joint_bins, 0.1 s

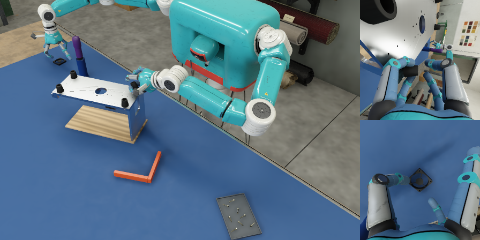R joints 59 83 -68 55 -78 78 -25, 455 -664 44, 0 0 -100, -99 -17 0, 55, tips 0 -34 115, 96 0 108, 0 34 115, -96 0 109. L joints 65 41 -52 109 -96 39 36, 461 -43 197, 16 -89 -42, 75 -17 65, 31, tips 0 22 122, 22 0 122, 0 -23 122, -19 0 121. Torso joints 345. Base. Camera 1054 800 910, -53 -53 -66, -71 70 1

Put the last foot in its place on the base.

128 128 128 128 128 128 128 113 128 128 128 128 128 128 128 128 128 128 128 128 127 129 128 129 128 128 128 59 128 128 128 128 128 128 128 128 128 128 128 128 128 128 128 128
